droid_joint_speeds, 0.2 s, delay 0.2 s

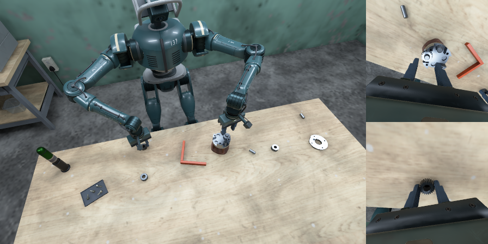R joints 88 44 -110 101 84 -69 40, 448 -206 16, -1 0 -100, 30 -95 0, 36. L joints 95 41 -98 82 95 -86 54, 533 234 141, -1 0 -100, 22 -97 0, 42. Torso joints 336. Base. Camera 1000 -50 907, -59 8 -80, 21 98 -5

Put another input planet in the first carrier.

[0.06, 0.03, 0.03, 0.05, 0.04, -0.06, 0.01, 1.00, 0.01, 0.13, 0.00, 0.11, -0.01, 0.00, -0.02, 0.71, -0.001, 0.000, 0.000, 0.00]
